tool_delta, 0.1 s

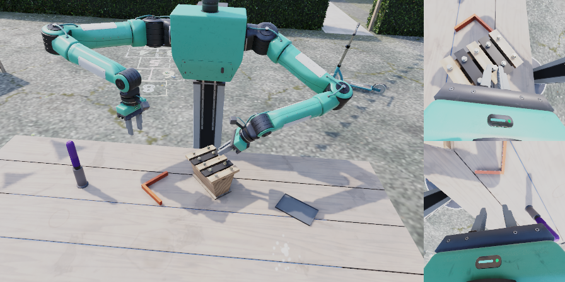R -277 649 951, 0 100 0, -56 0 -83, 37. L 69 735 941, -68 72 13, 18 -1 98, 14. Base. Camera 1659, 2 59 81, 100 -4 0

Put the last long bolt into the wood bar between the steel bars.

R500500500 L495500505500500500487
